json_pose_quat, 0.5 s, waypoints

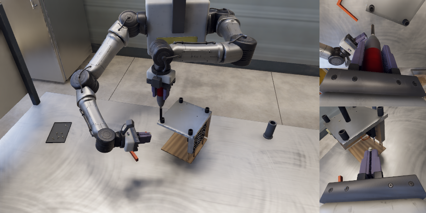R 556 -167 191, -25 94 -24, 97 26 0, 2. L 502 -107 375, 0 -1 -100, 47 88 0, 34. Base. Camera 1281 -154 960, -77 4 -64, 6 100 -1
{"right": {"position": [0.556, -0.167, 0.191], "rotation": [0.491, -0.480, -0.624, -0.374], "gripper": 0.002}, "left": {"position": [0.502, -0.107, 0.375], "rotation": [0.001, 0.240, 0.971, -0.003], "gripper": 0.034}, "base": [0.000, 0.000, 0.000]}

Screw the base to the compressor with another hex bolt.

{"right": {"position": [0.554, -0.161, 0.202], "rotation": [0.488, -0.480, -0.626, -0.374], "gripper": 0.000}, "left": {"position": [0.549, -0.148, 0.379], "rotation": [0.003, 0.158, 0.987, -0.001], "gripper": 0.000}}
